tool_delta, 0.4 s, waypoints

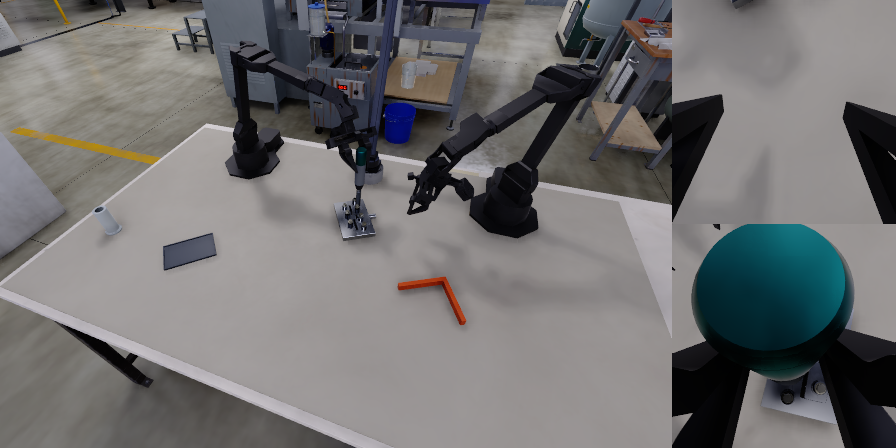R 60 549 778, 28 77 -57, -90 1 -43, 31. L 211 625 698, -30 95 10, 34 1 94, 66. Camera 738, -1 71 71, 100 2 0

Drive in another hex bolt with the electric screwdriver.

R493504508498497499495
